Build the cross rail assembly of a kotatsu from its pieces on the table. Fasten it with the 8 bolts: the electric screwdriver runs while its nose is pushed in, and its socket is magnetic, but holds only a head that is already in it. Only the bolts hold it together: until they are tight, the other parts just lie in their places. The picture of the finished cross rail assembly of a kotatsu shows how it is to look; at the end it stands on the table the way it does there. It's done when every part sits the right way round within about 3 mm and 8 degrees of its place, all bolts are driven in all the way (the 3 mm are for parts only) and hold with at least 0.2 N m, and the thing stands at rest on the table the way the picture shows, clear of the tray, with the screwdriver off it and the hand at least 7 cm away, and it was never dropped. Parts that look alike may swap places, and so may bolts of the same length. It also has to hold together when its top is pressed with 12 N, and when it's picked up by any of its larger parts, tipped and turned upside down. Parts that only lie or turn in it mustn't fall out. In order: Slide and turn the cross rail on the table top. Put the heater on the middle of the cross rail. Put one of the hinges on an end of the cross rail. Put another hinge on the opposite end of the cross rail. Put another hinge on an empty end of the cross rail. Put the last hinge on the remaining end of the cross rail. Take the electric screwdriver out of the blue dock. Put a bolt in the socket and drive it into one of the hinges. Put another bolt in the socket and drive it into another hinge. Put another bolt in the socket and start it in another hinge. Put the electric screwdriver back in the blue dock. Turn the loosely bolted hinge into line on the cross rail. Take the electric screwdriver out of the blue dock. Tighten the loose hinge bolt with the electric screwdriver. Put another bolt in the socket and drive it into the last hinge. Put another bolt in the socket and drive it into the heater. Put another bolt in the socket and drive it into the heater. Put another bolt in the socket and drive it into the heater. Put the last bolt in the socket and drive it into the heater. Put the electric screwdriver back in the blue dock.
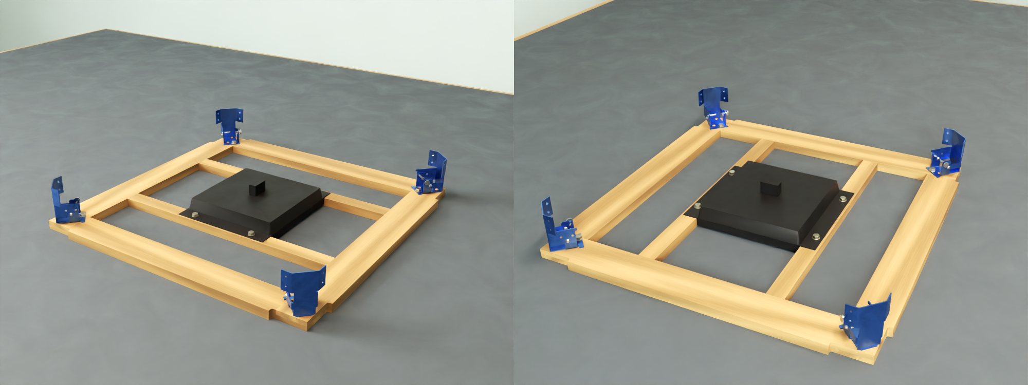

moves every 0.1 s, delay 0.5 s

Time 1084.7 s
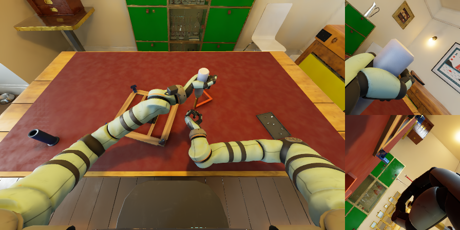C557 R525609324554507584416496554000t515535590i516544592m506537555e594594277 L533564325597497477478514404000t530445585i517470560m504471559e425600281 E500546

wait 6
Lm499489488
hold
hold
hold
hold
hold
Lm501489488
hold
hold
hold
hold
Lt499495497
hold
hold
Li501493485
hold
hold
hold
hold
Lm499489488
R499498501i501497498 Lt498496498
R496497505
R494496509t501503498 Li502492486
R493495510e493494510
R494494508
R497493502 Lm501489488
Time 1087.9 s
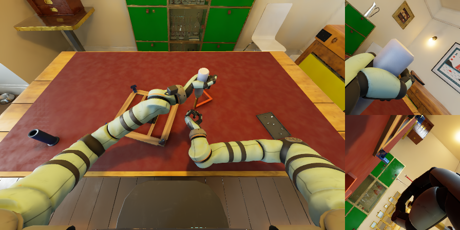C557 R525609324554507584416496554000t515535590i516544592m506537555e594594277 L533564325597497477478514404000t530445585i516470559m504471559e425600281 E500546

R499494499
R500496499
hold
hold
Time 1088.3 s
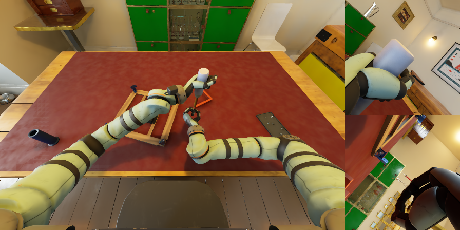C557 R522608328554506584416496554000t515535590i516544591m505537555e591593280 L533564325597497477478514404000t530445586i516470559m504471559e425600281 E500546

hold
hold
hold
R499498498
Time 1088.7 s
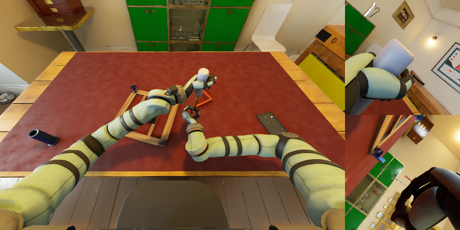C557 R522607328554507584416496554000t515535590i516544591m505537555e591592281 L533564325597497477478514404000t530445586i516470559m505471559e425600281 E500546

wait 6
R499499500
Rt501504498
hold
Lm499489488
hold
hold
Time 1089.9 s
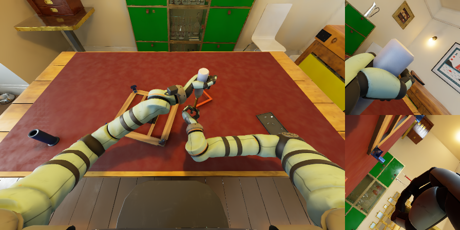C557 R522607328554507584416496554000t515535590i516544591m505537555e591592281 L533564325597497477478514404000t530445586i516470559m505471559e425600281 E500546

R500498499
hold
R500496498
R500495498 Lm501489488
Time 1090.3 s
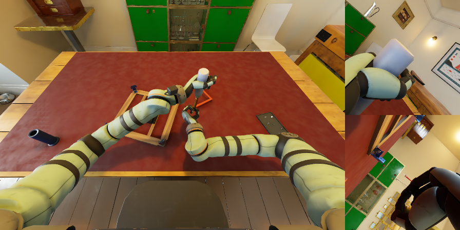C557 R522607328554507584416496554000t516535590i516544591m505537555e591592281 L533564325597497477478514404000t530445586i516470559m504471559e425600281 E500546

hold
Ri500498499
R499499499
R499501499
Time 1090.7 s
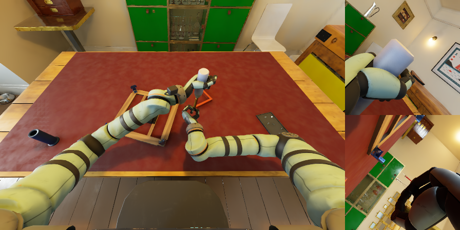C557 R522607328554507584416496554000t516535590i516544591m505537555e591592281 L533564325597497477478514404000t530445586i516470559m504471559e425600281 E500546

R500502499
R499502499
hold
hold
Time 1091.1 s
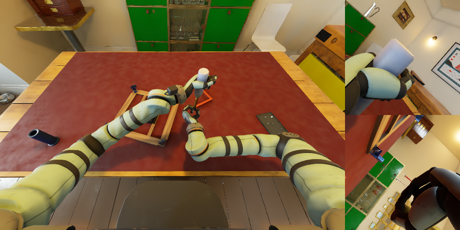C557 R522606328554506584416496554000t516535590i516544591m505537555e591592281 L533564325597497477478514404000t530445586i516470559m505471559e425600281 E500546

R500498500 Li502492487
hold
hold
R500499498
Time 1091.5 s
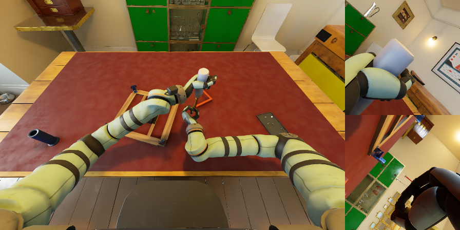C557 R522608328554507584416496554000t516535590i516544591m505537555e591593280 L533564325597497477478514404000t530445586i516470559m505471559e425600281 E500546

R500502498
R501503496
R505502491
R508501488 Lm499489488
R506500489
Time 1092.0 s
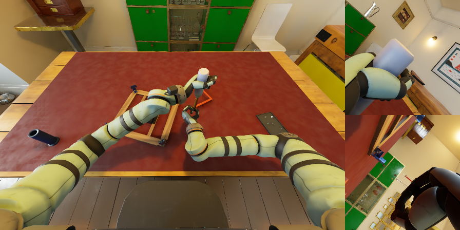C557 R522608328554507584416496554000t516535590i516544591m505537555e591593280 L533564325597497477478514404000t530445586i517470560m505471559e425600281 E500546

R503499491
Rt500504497
R500499498
hold
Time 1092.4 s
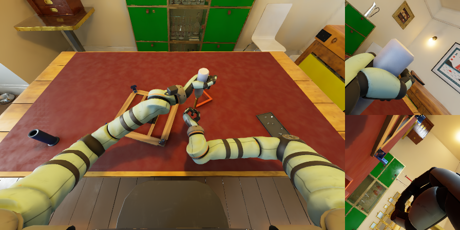C557 R524609325554507584416496554000t516535590i516544591m505537555e593594278 L533564325597497477478514404000t530445586i517470560m505471559e425600281 E500546

Lm501489488
hold
hold
Li501492486
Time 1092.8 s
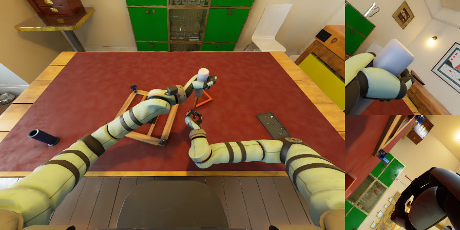C557 R525610323554507584416496554000t516535590i516544591m505537555e594594277 L533564325597497477478514404000t530445586i517470560m504471559e425600281 E500546

hold
hold
hold
hold
hold
hold
Li502492486
hold
hold
hold
Lm499489488
hold
hold
hold
hold
hold
Lm501489488
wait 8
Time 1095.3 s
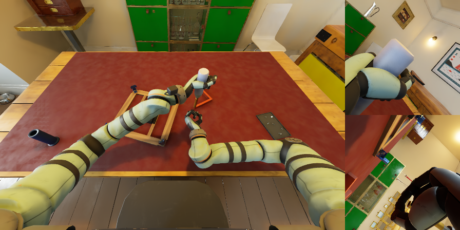C557 R525610323554507584416496554000t516535590i516544591m505537555e594594277 L533564325597497477478514404000t530445586i517470560m504471559e425600281 E500546

hold
hold
hold
hold
hold
hold
Lm499489488
hold
hold
Ri500498500
hold
hold
Lm501489488
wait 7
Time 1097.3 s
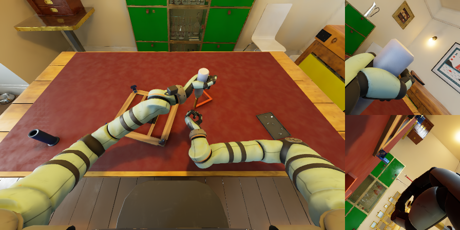C557 R525610323554507584416496554000t516535590i516544592m505537555e594594277 L533564325597497477478514404000t530445586i517470560m505471559e425600281 E500546

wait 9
R499498500 Lm499489488
R497497503
R494496507
R493496510e493495511
R492495511
R495494507
R498492501 Lm501489488
hold
hold
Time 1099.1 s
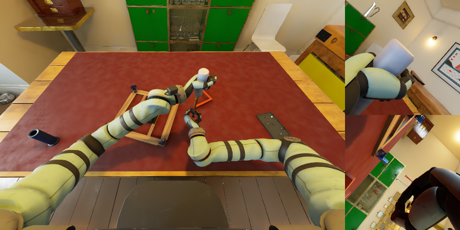C557 R523609326554507584416496554000t516535590i516544592m505537555e592593279 L533564325597497477478514404000t530445586i517470560m504471559e425600281 E500546

R500498499t499504497
L499498499
hold
Rt500504497
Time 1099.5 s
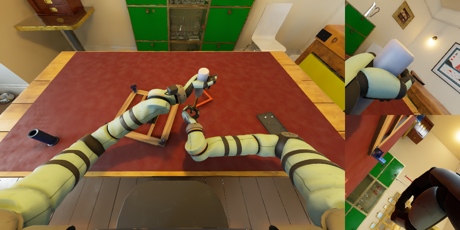C557 R522607328554507584416496554000t516535590i516544592m505537555e591592281 L533564325597497477478514404000t530445586i517470560m505471559e425600281 E500546

R500496498i500498499
R500495498
R500496498
hold
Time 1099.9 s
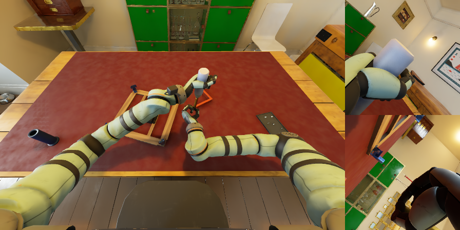C557 R522606328554507584416496554000t515535590i516544592m505537555e591592281 L532564325597497477478514404000t530445586i517470560m505471559e425600281 E500546

R499500499t501503498i501497498
R499502500t500503498i501496497
R500503500t501504498m500500499
R500502500i501495497m500500498
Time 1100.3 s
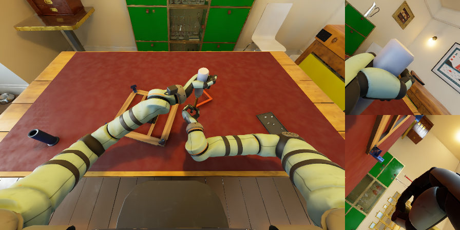C557 R522606328554507584416496554000t515536590i516544592m505537555e591592281 L532564325597497477478514404000t530445586i517470560m505471559e425600281 E500546

Rt501504498i501496498
R499499499i500497499m500501500 Lm499489488
Ri500496498m500500501
Rt500505497
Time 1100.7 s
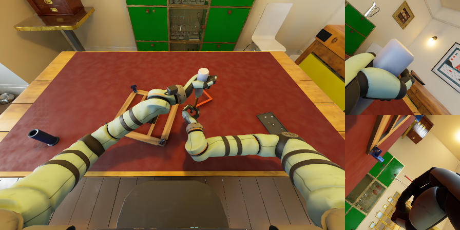C557 R522606328554506584416496554000t514535590i516544591m505537555e591592281 L532564325597497477478514404000t530445586i517470560m505471559e425600281 E500546

Rm500500499
hold
R500501498
R502503496
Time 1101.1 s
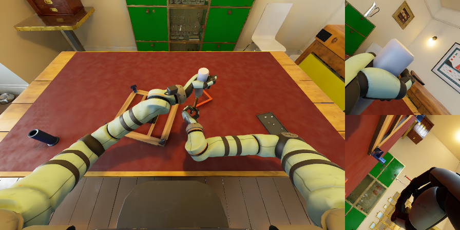C557 R522607329554507584416496554000t515535590i516544591m506538554e591593281 L532564325597497477478514404000t530445586i517470560m504471559e425600281 E500546

R505502491 Lm501489488
R507501486
R506500487
R504499491
Rm500500499 Lt498496498
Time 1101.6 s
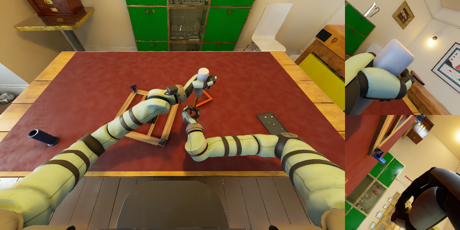C557 R522608328554507584416496554000t515535590i516544591m506538553e591593280 L532564325597497477478514404000t530445586i517470560m504471559e425600281 E500546

R500499498500500499500
hold
hold
hold
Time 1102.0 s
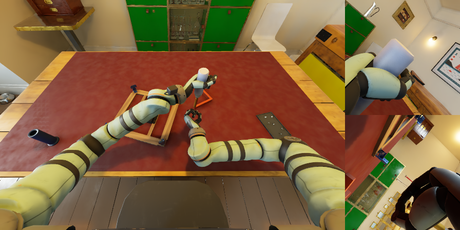C557 R525609324554507584416496554000t515535590i516544591m506538553e594594277 L532564325597497477478514404000t530445586i517470560m505471559e425600281 E500546

hold
hold
hold
hold
